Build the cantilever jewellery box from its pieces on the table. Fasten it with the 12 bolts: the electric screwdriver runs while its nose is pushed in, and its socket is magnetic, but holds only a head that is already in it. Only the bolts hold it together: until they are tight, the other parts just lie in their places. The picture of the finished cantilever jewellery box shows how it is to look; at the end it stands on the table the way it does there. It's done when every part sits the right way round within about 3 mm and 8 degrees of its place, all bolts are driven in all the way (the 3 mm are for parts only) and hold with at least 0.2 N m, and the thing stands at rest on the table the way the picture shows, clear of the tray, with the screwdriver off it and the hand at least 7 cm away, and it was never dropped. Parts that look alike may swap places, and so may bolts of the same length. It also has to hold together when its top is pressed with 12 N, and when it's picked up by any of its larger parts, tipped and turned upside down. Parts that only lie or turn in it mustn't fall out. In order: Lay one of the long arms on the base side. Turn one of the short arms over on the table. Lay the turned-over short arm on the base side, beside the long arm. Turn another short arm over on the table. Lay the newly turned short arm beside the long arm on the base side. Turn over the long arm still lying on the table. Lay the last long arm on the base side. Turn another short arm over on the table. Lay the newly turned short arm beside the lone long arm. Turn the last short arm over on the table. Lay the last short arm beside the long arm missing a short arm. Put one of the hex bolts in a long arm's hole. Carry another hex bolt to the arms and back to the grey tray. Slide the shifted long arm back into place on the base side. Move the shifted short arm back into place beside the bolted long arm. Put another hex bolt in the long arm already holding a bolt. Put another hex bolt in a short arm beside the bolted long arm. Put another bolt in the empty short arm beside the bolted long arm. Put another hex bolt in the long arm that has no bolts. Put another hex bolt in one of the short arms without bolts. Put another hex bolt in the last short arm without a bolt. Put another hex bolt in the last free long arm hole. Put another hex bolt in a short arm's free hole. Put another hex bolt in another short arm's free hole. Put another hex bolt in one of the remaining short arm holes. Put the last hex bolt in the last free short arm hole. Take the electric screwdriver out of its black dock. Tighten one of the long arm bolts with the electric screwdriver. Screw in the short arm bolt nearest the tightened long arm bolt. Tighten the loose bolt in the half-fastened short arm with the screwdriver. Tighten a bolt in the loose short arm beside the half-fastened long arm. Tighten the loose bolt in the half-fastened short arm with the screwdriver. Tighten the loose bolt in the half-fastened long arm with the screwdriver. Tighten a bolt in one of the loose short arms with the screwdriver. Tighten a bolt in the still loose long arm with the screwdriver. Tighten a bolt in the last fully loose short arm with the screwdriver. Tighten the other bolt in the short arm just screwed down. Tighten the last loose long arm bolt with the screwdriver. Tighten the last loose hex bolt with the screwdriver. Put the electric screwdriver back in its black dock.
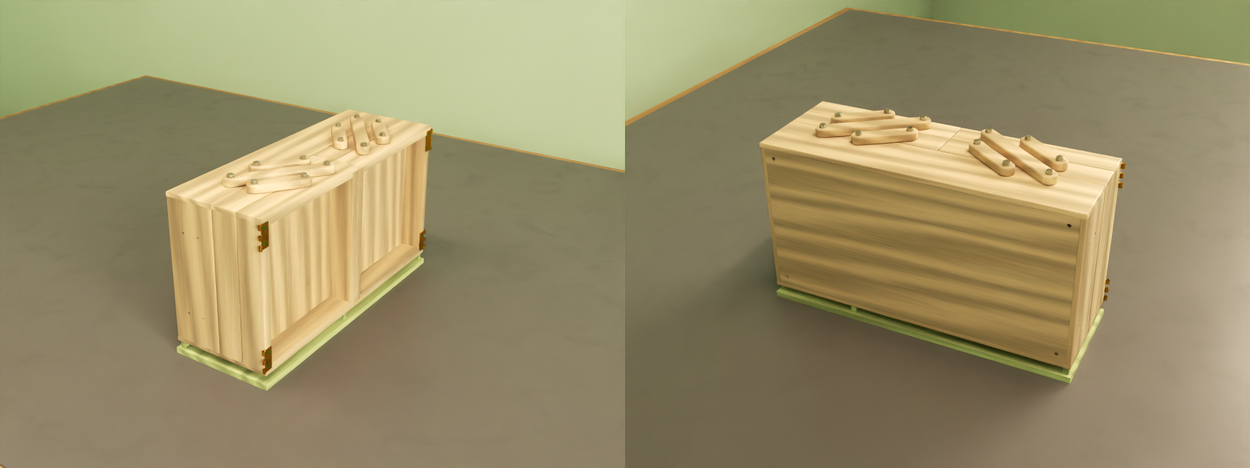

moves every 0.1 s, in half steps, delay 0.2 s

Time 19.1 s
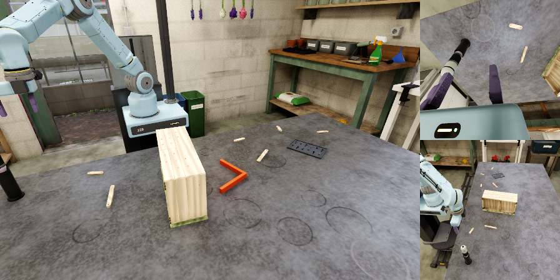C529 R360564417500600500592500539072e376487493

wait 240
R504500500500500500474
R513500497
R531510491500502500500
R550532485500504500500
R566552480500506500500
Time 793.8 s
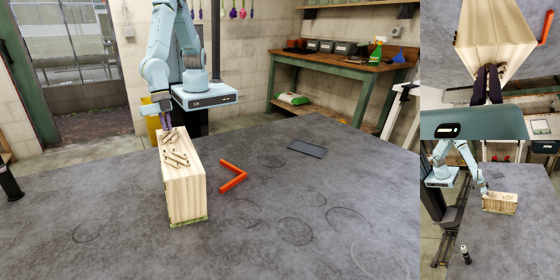C529 R462587425518593468589499546005e466480497

hold
hold
hold
hold
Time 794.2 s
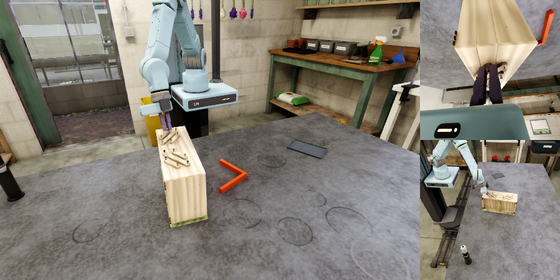C529 R462587425518593468589499546005e466480497

hold
hold
hold
hold
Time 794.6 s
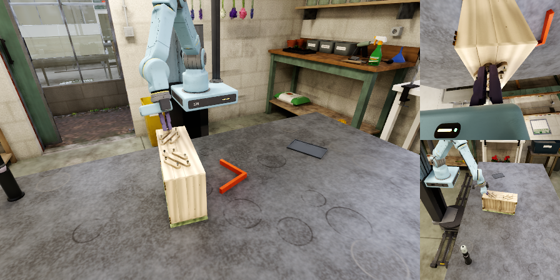C529 R462587425518593468589499546005e466480497

hold
hold
hold
hold
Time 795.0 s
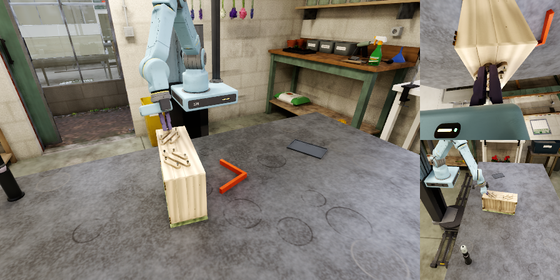C529 R462587425518593468589499546005e466480497

hold
hold
hold
hold
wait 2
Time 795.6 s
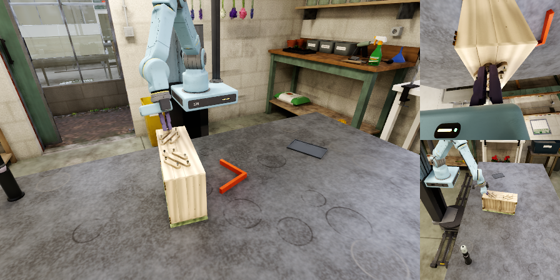C529 R462587425518593468589499546005e466480497

hold
hold
hold
hold
hold
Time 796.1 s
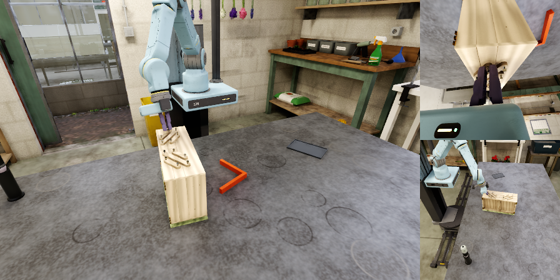C529 R462587425518593468589499546005e466480497

hold
hold
hold
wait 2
R502502501
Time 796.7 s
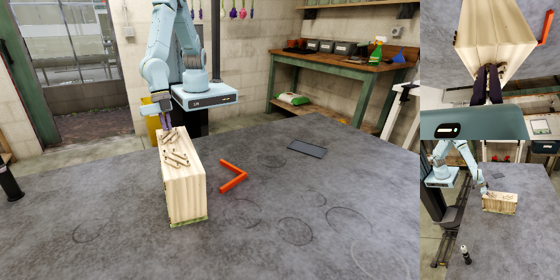C529 R462587425518593468589499546005e466480497

R502500501501500498514
R502500501501500498504
hold
hold
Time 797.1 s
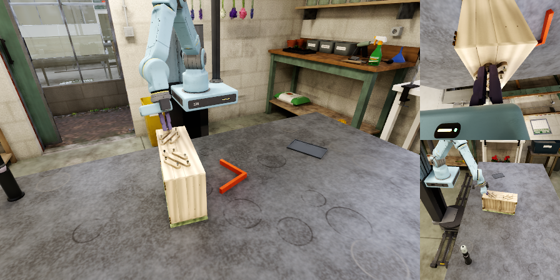C529 R463587426519593468589498546010e466480497

hold
R500498500
R500494500
R502486501
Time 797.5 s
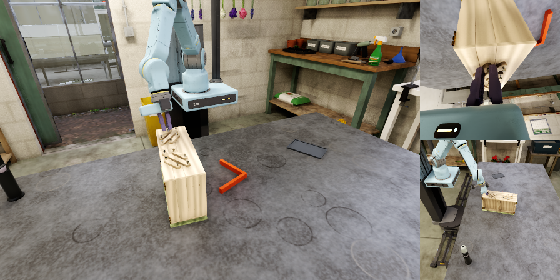C529 R463587426519593468589498546010e466480497

R502476501
R500464500
R498462499
R499470502
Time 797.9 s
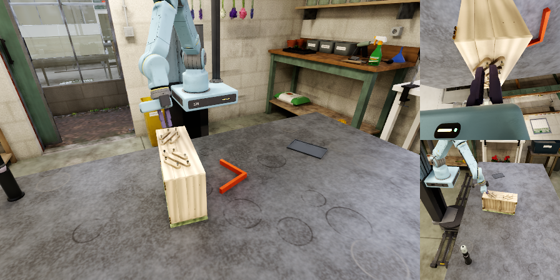C529 R463581426519593468589498546010e467478499

R500478500
R500486500
R501490498
hold
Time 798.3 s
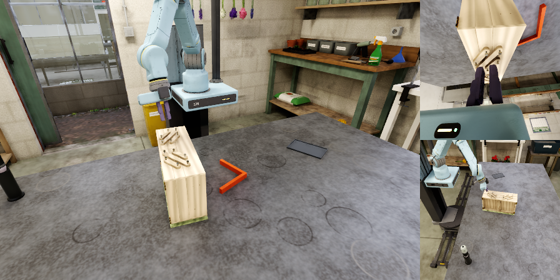C529 R463577426519593468589498546010e469475501

hold
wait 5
R500492500
R500482500e507484499
R500482500
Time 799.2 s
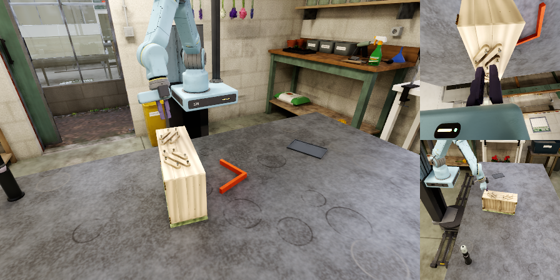C529 R463576426519593468589498546010e469475502

R500492500
hold
hold
hold
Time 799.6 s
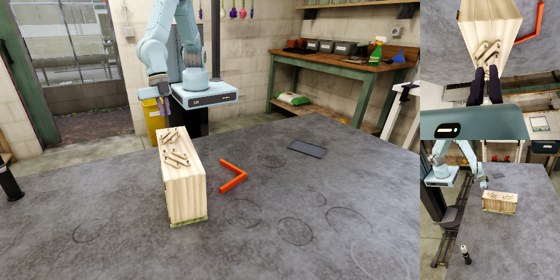C529 R463573426519593468589498546010e470473502

hold
hold
B500495500
B500486500
B500474500
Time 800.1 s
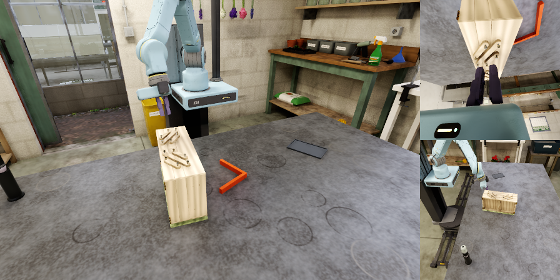C529 R463573426519593468589498546010e469473502

B500464500
B500455500
B500447500
B500441500
